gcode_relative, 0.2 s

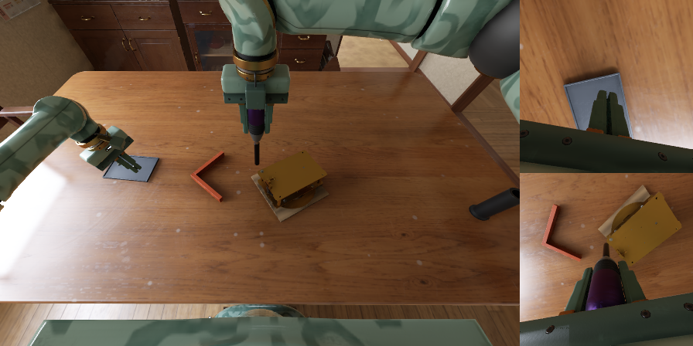R 493 7 240, 0 0 -100, 0 -100 0, 34. L 530 379 44, 5 -23 -97, -83 53 -17, 3. Base. Head 0 55. Camera 166 0 535, 57 0 -82, 0 -100 0

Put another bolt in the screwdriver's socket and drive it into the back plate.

T1 G91 G1 X-2.4 Y17.9 Z14.2 A0.0 B0.0 C0.0 S0.0
T2 G91 G1 X-2.8 Y-20.4 Z2.7 A-4.7 B3.6 C13.4 S0.0
